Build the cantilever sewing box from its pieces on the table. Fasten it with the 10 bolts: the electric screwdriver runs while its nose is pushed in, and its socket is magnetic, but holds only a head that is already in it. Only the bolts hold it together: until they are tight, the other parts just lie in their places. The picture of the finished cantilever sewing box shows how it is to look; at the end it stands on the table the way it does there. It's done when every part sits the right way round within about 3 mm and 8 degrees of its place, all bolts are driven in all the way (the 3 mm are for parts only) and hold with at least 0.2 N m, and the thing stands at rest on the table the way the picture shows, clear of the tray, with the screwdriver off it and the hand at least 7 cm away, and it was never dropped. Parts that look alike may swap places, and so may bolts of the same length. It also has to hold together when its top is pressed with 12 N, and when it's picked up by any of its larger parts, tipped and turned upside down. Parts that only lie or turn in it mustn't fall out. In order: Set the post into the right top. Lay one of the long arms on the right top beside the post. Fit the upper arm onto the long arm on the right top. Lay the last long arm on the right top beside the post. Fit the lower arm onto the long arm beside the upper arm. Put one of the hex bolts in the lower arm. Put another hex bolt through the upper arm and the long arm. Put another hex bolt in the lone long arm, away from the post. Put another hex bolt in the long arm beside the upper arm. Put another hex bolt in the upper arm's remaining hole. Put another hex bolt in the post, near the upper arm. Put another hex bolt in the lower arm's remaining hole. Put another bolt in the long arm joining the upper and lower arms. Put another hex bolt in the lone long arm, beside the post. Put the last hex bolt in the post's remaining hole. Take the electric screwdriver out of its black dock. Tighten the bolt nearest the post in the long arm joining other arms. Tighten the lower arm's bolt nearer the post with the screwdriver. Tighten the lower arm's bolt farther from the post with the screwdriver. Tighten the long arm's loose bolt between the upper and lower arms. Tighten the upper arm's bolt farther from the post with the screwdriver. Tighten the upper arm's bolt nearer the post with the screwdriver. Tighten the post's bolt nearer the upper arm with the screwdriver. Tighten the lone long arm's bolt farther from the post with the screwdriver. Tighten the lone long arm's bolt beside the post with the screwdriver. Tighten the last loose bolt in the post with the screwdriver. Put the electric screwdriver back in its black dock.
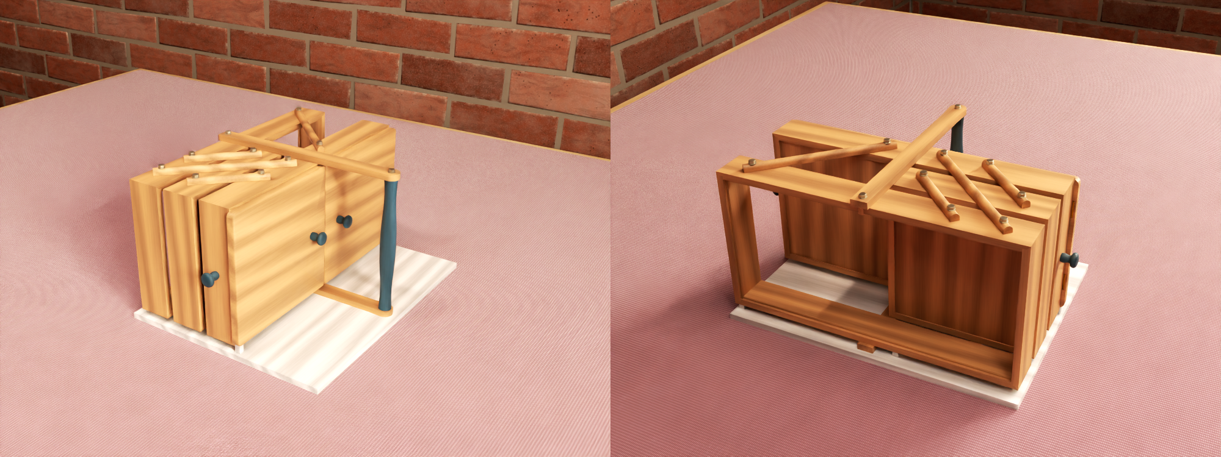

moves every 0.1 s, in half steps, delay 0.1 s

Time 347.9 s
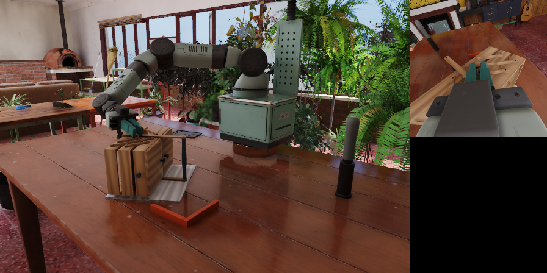C515 R448556472564522427425500434012e458497563

hold
hold
hold
hold
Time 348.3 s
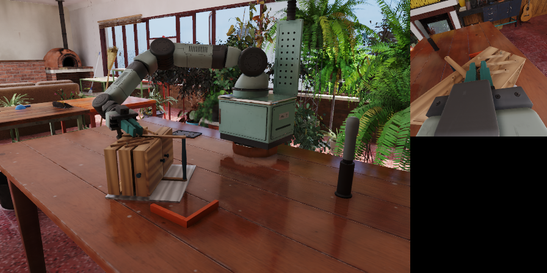C515 R448556472564522427425500434012e458497563

hold
hold
hold
hold
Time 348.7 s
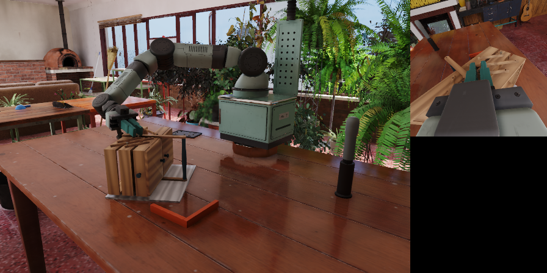C515 R448556472564522427425500434012e458497563

hold
hold
hold
hold
